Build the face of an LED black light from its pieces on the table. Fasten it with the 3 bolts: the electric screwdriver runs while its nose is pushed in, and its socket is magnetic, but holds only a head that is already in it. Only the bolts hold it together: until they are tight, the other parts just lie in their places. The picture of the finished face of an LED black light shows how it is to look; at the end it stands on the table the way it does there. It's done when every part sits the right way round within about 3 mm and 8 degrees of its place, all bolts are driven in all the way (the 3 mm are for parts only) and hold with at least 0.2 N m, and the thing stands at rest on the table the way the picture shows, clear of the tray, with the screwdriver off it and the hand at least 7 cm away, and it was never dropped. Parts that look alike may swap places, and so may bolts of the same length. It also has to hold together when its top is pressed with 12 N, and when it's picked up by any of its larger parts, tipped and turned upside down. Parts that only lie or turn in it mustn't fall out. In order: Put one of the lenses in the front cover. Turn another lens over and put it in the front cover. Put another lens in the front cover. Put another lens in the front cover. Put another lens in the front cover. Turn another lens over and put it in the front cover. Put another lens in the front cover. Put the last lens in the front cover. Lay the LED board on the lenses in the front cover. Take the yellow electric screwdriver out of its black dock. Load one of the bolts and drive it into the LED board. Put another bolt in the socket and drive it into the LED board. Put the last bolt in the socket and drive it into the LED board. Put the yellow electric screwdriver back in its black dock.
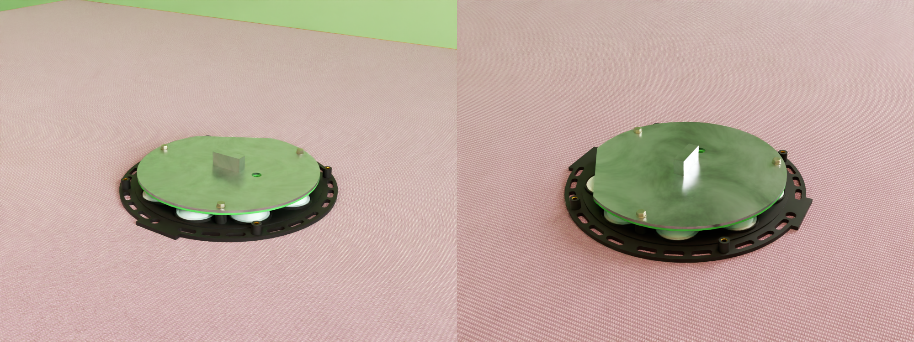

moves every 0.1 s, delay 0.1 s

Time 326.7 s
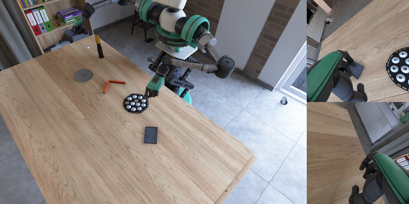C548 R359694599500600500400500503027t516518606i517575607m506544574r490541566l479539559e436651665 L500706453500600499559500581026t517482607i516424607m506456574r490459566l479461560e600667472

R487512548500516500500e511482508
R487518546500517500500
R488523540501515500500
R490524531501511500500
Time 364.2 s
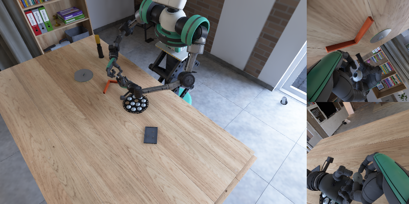C548 R440717506560550437425507434015t517526607i517567607m507545565r490542557l478541552e441702636 L438716508440450562528414458021t516478606i517428607m506456572r490460564l479461558e555712497

Lm500500501r500500501l500500501
hold
Rt499503498
hold
hold
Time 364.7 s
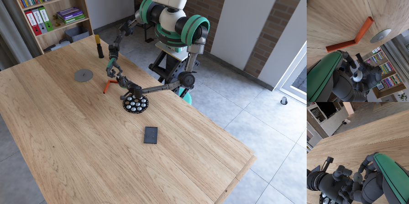C548 R440717506560550437425507434015t517527607i517567607m507545565r490542557l478541552e441702636 L438716508440450562528414458023t517479607i516426608m506456574r490460566l479461560e555712497

Rt500503499i501496498
hold
hold
hold
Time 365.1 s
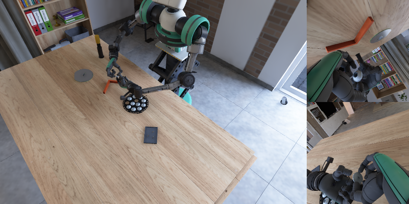C548 R440717506560550437425507434015t516526607i518567607m507545565r490542557l478541552e441702636 L438716508440450562528414458023t517479607i516426608m506456574r490460566l479461560e555712497

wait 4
Lt500499500i500501500
Lt500496499i500504499m500500498r500500498l500500498
Lm500500497r500500497l501500497
Lt500496499i500504499m500500497r500500497
Lt500497499i500502499m500500497r500500497l501499497
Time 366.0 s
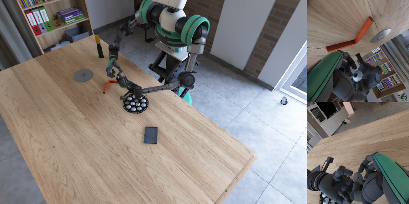C548 R440717506560550437425507434015t516526607i518567607m507545565r490542557l478541552e441702636 L438716508440450562528414458018t517476606i517430607m506456572r490460564l479461557e555712497

Li500502500m500500497r500500497
Lm500500497r500500497l500500498
Lt501498500i500502500m500500497r500500497l500500498
Lt501498500i500502499m500500497r500499498
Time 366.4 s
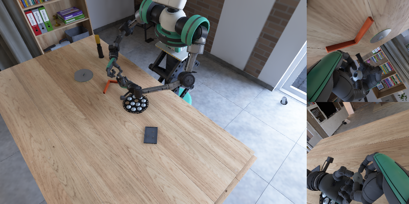C548 R440717506560550437425507434015t516526607i518567607m507545565r490542557l478541552e441702636 L438716508440450562528414458014t517473605i517432607m506456568r490460560l479460555e555712497

Lt501497500i501503499r500499498l500499498
Li500503500m500499498
Lr499499499l500499499
Lt500497499
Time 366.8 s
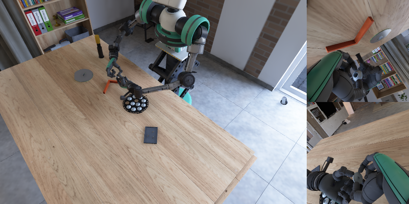C548 R440717506560550437425507434015t517526607i518567607m507545565r490542557l478541552e441702636 L438716507440450562528414458013t517473606i518433607m506456565r490459558l479459553e555712497

Lt500496499i500503499r500499499
hold
hold
Li501504499
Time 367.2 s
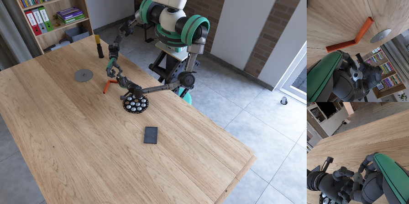C548 R440717506560550437425507434015t517526607i518567607m507545565r490542557l478541552e441702636 L438716507440450562528414458013t517473606i517433607m506455565r490458557l479459552e555712497

hold
hold
hold
Ri500496499
hold
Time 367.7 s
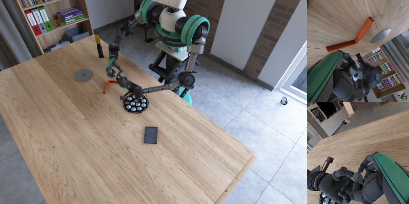C548 R440717506560550437425507434015t517526607i518567607m507545565r490542557l478541552e441702636 L438716507440450562528414458013t517472606i518433608m506455565r490458557l479459552e555712497

hold
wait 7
Rt500502499i500498499
Rt500501500i500499500
Rt500499500i500501500
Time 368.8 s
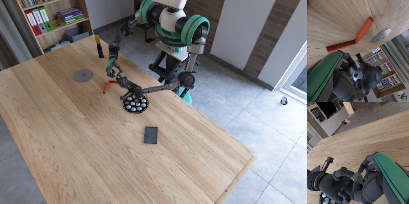C548 R440717506560550437425507434015t516527607i517567607m507545565r490542557l478541552e441702636 L438716507440450562528414458013t517472606i518433608m506455565r490458557l479459552e555712497

Rt500498500i500502500
Rt500497500i500503500
Rt500497500i500503500
Rt499495500i499505500m500499505r500500502l500499503
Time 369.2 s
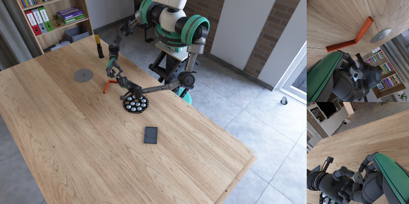C548 R440717506560550437425507434018t516524607i517569607m507545565r490542557l478541552e441702636 L438716508440450562528414458013t517472606i518433608m506455565r490458557l479459552e555712497

Rt500496500m500499507r500497504l500499504
Rm500499507r500498506l500499503
Rm500500505r500500504l500500502
R499498501r500501503l500500502 L502501498
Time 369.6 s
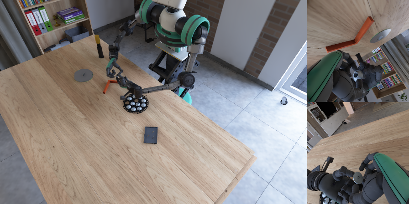C548 R440717506560550437425507434024t516520607i516573607m507544572r490540562l478540556e441702636 L438716508440450562528414458013t517472606i518433608m506455565r490458557l479459552e555712497

R494495505r500500502 L506504494
R490492510500500501500r500500502l501500502 L509507491499501500500
R489492513502500502500r500500502 L509507490497502501500
R489493516505500504500i500501500 L506505491494503502500
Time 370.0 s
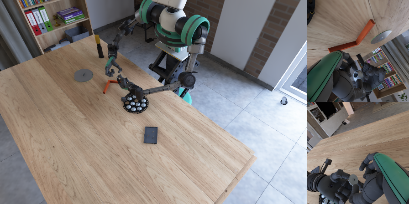C548 R437715508559551437425507434024t517520607i516574607m507544574r490540565l478540558e440700638 L440717505440450563528413459013t517472606i518433608m506455565r490458557l479459552e556712496

R487493519509501508500l500499501 L504504492490505502500
R485493522512501511500t500499500 L503504492486507503500
R484493525514501512500 L503504491484508504500
R483493526515501512500t500499500i500501500 L502503490484508504500
